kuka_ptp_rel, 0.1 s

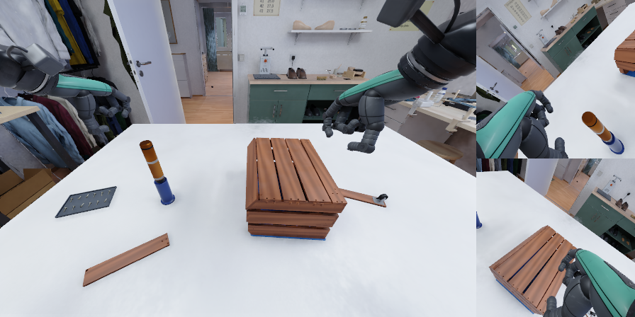R joints 87 58 -35 121 83 -103 50, 461 -194 1056, -13 14 -98, 99 13 -11, 31, tips 16 15 107, 16 79 109, 6 44 74, -10 40 66, -21 39 59. L joints 81 69 -38 107 77 -77 17, 571 304 1047, 17 -4 -98, -95 26 -18, 30, tips 16 -15 107, 16 -78 108, 7 -43 74, -10 -40 66, -21 -39 60. Torso joints 162. Base. Head 0 23. Camera 197 0 1217, 80 0 -59, 0 -100 0

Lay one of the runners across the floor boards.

R: PTP_REL {A1 3.98, A2 -0.71, A3 -3.63, A4 0.38, A5 3.09, A6 0.04, A7 4.67}
R: GRIP(31.0)
R: SET_index({index_x 0.1, index_y -1.0, index_z -0.9})
L: PTP_REL {A1 -0.23, A2 -0.02, A3 -0.12, A4 -0.06, A5 -0.10, A6 0.21, A7 -0.03}
L: GRIP(30.8)
SET_torso({t1 1.1})
